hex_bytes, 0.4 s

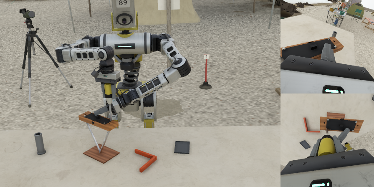R -175 583 1428, 0 100 -1, -93 0 38, 38. L -256 703 1493, -92 30 -25, -26 1 97, 0. Base. Camera 922, -2 38 93, 100 4 0

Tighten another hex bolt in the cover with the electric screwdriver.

8038016CF800800800BF8800800800800800800FFF800800800
